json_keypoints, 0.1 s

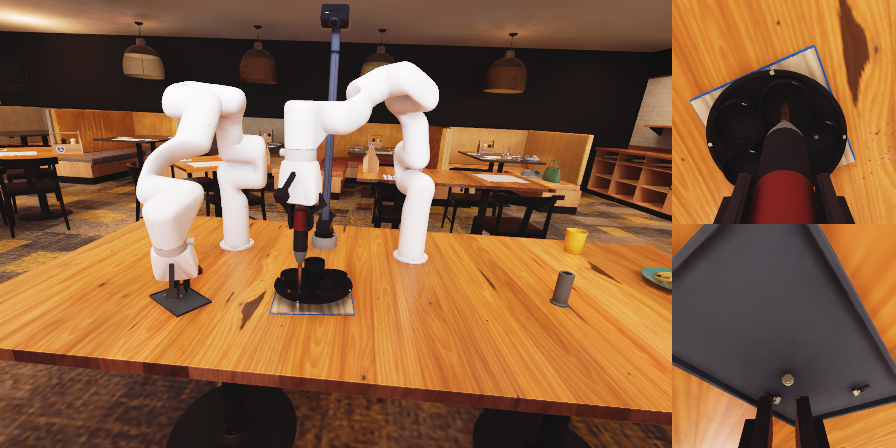R 457 -337 42, -43 -15 -89, 34 -94 -1, 14. L 441 -16 236, -1 1 -100, -29 -96 0, 37. Camera 1243 126 488, -95 -6 -30, -8 100 4
{"right": {"points": [508.0, -319.4, 149.0, 450.8, -321.4, 42.2, 462.5, -353.4, 42.0]}, "left": {"points": [442.6, -17.4, 356.4, 432.8, -43.6, 236.3, 449.2, 10.7, 236.5]}}

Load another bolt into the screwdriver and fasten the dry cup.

{"right": {"points": [508.0, -319.4, 149.1, 450.8, -321.4, 42.3, 462.4, -353.3, 42.1]}, "left": {"points": [442.4, -17.2, 357.0, 438.1, -25.9, 237.0, 443.9, -6.8, 237.0]}}
